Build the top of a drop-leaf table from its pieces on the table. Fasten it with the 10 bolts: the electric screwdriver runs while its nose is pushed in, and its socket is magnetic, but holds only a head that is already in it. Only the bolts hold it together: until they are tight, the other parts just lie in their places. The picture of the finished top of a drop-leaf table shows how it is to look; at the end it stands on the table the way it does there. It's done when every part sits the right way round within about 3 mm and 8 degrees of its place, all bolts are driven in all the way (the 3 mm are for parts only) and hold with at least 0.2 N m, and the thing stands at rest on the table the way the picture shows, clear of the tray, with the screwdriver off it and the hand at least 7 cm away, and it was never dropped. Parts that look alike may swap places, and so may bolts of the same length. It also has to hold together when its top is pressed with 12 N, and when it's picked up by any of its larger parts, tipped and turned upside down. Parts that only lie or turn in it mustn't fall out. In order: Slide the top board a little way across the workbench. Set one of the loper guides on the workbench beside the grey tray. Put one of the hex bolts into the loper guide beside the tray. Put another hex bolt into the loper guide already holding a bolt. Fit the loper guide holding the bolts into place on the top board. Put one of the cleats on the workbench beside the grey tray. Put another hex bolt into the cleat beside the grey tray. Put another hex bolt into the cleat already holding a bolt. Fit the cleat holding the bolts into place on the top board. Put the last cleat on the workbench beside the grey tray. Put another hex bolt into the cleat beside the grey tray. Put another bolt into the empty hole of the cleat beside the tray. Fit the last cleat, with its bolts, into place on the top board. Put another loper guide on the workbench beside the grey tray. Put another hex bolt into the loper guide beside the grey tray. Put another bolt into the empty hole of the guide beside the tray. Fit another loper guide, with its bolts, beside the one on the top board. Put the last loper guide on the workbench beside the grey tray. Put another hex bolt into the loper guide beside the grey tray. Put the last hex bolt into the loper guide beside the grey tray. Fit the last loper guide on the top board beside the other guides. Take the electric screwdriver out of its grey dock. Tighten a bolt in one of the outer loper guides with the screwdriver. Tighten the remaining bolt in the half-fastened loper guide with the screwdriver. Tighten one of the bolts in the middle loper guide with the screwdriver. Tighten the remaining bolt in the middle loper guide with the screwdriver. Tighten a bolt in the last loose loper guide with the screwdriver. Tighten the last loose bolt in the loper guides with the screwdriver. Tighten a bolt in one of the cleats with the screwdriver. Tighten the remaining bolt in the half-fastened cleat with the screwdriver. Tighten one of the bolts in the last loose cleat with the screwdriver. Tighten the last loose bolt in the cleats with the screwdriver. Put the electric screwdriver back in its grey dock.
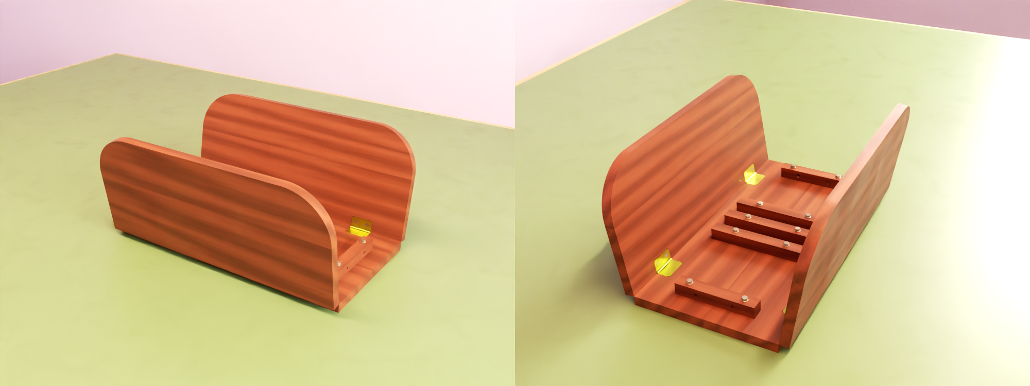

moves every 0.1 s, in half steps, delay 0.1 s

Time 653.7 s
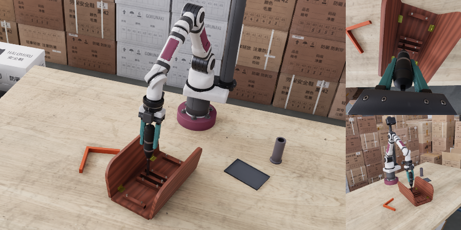C536 R496756552495599487592499462038

hold
hold
hold
R500506500
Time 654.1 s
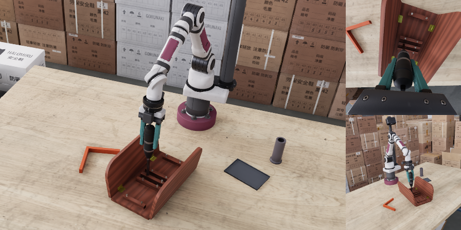C536 R496757552495599487592499462038

hold
hold
hold
hold
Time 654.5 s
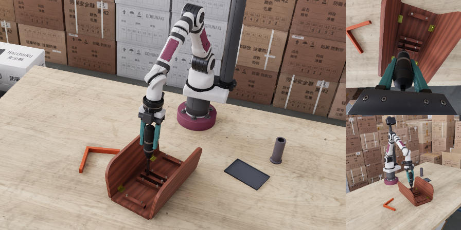C536 R496757552495599487592499462038

R501506502
hold
hold
hold
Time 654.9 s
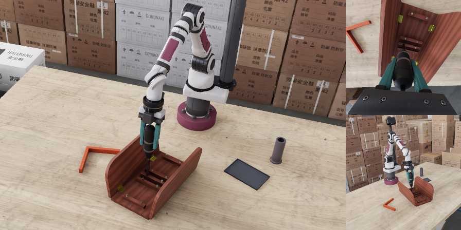C536 R496757552495599487592499462038

hold
hold
hold
hold
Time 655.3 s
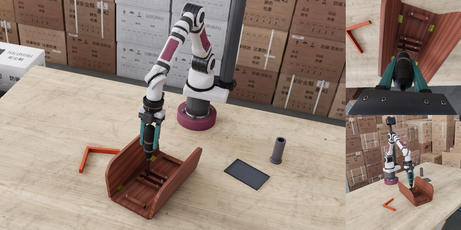C536 R496757552495599487592499462038

hold
R502506499
R502508499
hold
